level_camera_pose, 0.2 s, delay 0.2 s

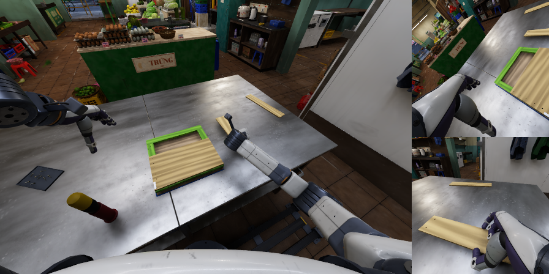R 158 559 515, -25 80 54, 91 0 41, 32, tips 15 15 111, 15 79 112, 6 45 63, -10 43 56, -22 41 51. L -330 322 300, 0 100 0, 0 0 -100, 96, tips 15 12 123, 21 -106 124, 4 -106 125, -13 -107 122, -28 -104 102. Base. Head 0 48. Camera 589, 0 74 67, 100 0 0
R540640379475580554591500541032t500500500i500500500m500500500r500500500l500500500 L418581325500600500500500400096t500500500i500500500m500500500r500500500l500500500 B500500500 E500500

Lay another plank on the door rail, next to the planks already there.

R539638379475580554591500541016t500511498i502488497m500499501l501499500
